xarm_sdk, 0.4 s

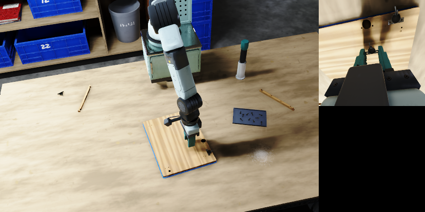R 476 -26 43, 0 0 -100, 99 12 0, 33. Camera 1352 -247 1173, -70 9 -71, 18 98 -6
arm.set_servo_cartesian([475.8, -26.2, 43.2, 179.8, 0.2, 96.7])
arm.set_gripper_position(295)

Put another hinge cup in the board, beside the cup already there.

arm.set_servo_cartesian([470.3, 18.4, 72.7, 180.0, 2.7, 96.7])
arm.set_gripper_position(0)
